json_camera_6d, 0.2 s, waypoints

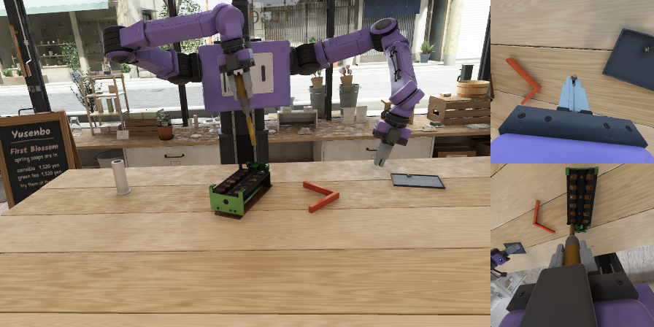R -5 -201 994, 21 94 28, -94 12 32, 30. L 419 -6 1060, -23 90 37, 95 29 -13, 4. Base. Camera 475, -6 -94 -35
{"right": {"position": [-0.005, -0.201, 0.994], "rotation": [-0.262, 0.330, -0.907, -0.941, 0.122, 0.316], "gripper": 0.030}, "left": {"position": [0.419, -0.006, 1.060], "rotation": [0.226, -0.324, 0.919, 0.947, 0.293, -0.130], "gripper": 0.004}, "base": [0.000, 0.000, 0.000]}

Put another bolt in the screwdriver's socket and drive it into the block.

{"right": {"position": [0.005, -0.200, 0.980], "rotation": [-0.228, 0.308, -0.923, -0.923, 0.232, 0.306], "gripper": 0.000}, "left": {"position": [0.358, -0.008, 1.044], "rotation": [-0.071, -0.424, 0.903, 0.929, 0.302, 0.215], "gripper": 0.000}, "base": [0.000, 0.000, 0.000]}
